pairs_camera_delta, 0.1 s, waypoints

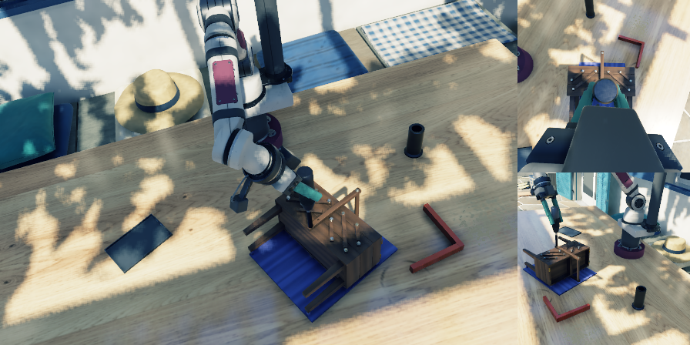R 96 32 898, 56 29 78, 55 57 -61, 32. Camera 947, -14 -66 -74

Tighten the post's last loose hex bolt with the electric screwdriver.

position x=+0 y=+1 z=+1 rotation rx=+0.0 ry=-0.2 rz=+0.6 grip=-32
